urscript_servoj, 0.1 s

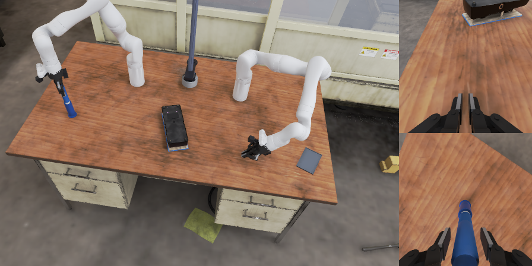R joints -21 26 28 95 -13 62 -7, 403 -622 963, -1 -1 -100, -87 -50 1, 50. L joints -54 66 -51 85 9 58 104, 538 382 821, 0 -65 -76, -100 0 0, 10. Camera 1488 197 2151, -62 -4 -79, -14 99 5
servoj([-0.3658, 0.4606, 0.4903, 1.6616, -0.2324, 1.0791, -0.1227]) # right
rq_move(106) # right
servoj([-0.9485, 1.1606, -0.8942, 1.4776, 0.1551, 1.0208, 1.8206]) # left
rq_move(225) # left

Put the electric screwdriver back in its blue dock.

servoj([-0.3649, 0.4568, 0.4914, 1.6567, -0.2301, 1.0873, -0.1247]) # right
